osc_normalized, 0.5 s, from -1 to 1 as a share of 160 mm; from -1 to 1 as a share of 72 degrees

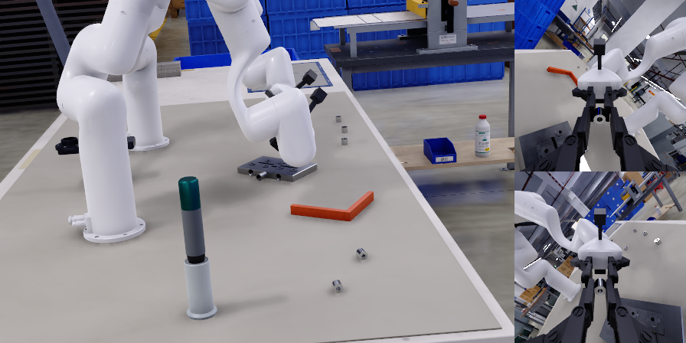R 443 -50 140, 0 100 0, 71 0 -71, 15. L 444 3 141, -1 -100 1, -71 1 71, 28. Camera 347 -1870 588, 1 95 -30, 100 -3 -7

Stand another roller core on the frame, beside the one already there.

[-0.040, -0.043, -0.026, -0.087, -0.002, 0.000, 1.00, 0.046, 0.183, -0.008, 0.064, -0.001, 0.004, 0.36]
